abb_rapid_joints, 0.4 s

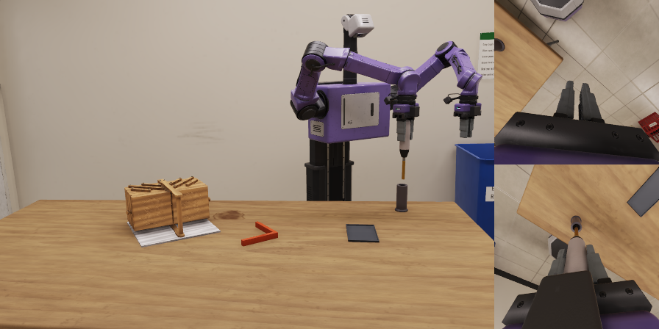R joints 138 17 52 99 -21 -83 66, 467 -54 1042, 1 -1 -100, 26 -97 1, 35. L joints 155 41 26 112 -28 -81 59, 461 259 1022, 0 0 -100, 0 100 0, 14. Torso joints 730. Base. Camera 1759 -1226 1324, -90 38 -21, 39 92 -4
T_ROB_R: MoveAbsJ [138.3,17.4,51.9,98.6,-21.1,-83.3,65.9], vmax, fine, tool0;
T_ROB_R: g_MoveTo 35.4;
T_ROB_L: MoveAbsJ [154.7,41.4,25.7,111.9,-28.2,-80.7,59.3], vmax, fine, tool0;
T_ROB_L: g_MoveTo 13.9;
Set_torso [729.6];
Set_base [0.0,0.0,0.0];

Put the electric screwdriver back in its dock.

T_ROB_R: MoveAbsJ [136.2,17.7,51.0,100.7,-25.1,-79.5,66.1], vmax, fine, tool0;
T_ROB_R: g_MoveTo 1.3;
T_ROB_L: MoveAbsJ [154.7,41.4,25.7,112.0,-28.3,-80.6,59.3], vmax, fine, tool0;
